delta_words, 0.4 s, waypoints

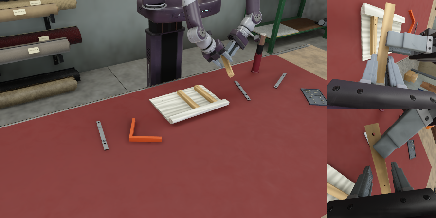R 300 602 1236, 68 69 23, 72 -69 -8, 42. L 313 591 1284, -57 69 -45, -67 -70 -23, 21. Base. Camera 1543, 1 58 81, 100 -1 0

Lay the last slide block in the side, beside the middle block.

R right 4 down 4 away 1 tipaway 0 L right 0 tipaway 0 close 21 B500500500
